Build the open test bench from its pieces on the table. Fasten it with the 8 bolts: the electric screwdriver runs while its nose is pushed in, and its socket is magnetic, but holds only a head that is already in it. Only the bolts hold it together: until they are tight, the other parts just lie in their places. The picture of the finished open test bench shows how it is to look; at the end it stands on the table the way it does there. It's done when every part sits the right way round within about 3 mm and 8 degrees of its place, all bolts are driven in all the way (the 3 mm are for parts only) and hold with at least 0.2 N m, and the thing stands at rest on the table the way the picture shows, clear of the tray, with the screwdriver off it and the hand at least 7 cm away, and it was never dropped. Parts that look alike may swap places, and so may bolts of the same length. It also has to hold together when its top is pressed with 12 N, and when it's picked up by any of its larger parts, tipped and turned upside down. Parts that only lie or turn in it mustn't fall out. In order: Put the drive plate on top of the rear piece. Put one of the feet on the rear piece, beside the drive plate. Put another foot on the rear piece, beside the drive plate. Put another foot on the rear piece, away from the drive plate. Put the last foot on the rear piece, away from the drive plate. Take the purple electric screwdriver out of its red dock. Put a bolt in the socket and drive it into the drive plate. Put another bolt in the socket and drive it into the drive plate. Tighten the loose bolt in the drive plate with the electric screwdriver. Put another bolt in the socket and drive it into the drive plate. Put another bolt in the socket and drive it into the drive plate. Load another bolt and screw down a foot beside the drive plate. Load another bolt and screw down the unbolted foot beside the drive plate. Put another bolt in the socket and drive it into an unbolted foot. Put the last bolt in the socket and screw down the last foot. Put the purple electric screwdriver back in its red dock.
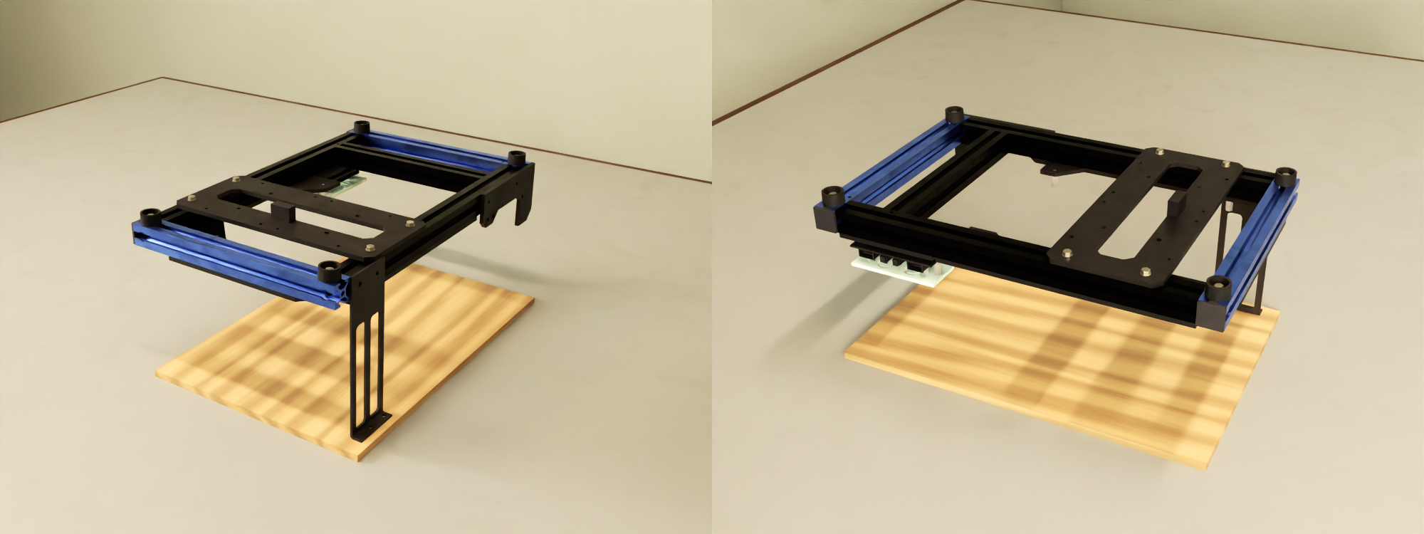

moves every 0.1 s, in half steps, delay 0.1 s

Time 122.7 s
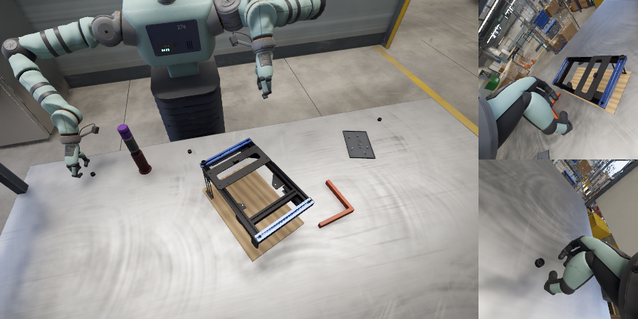C551 R348678389500600501492501400017t514519591i514560591m506536562e306597457 L515610402499600498480502598016t514481591i514441592m506463562e560577480

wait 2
R502498502
R509502502
R515506503
R521510501
R519514502
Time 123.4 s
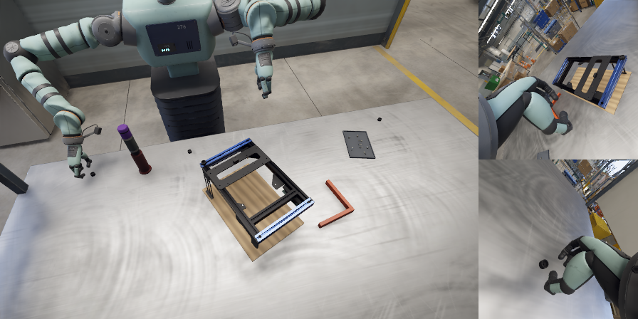C551 R350679389500600501492501400017t514519591i514560591m506536562e306599456 L515610402499600498480502598016t514481591i514441592m506463562e560577480

R515514503
R507512503
R502510502
R500506502
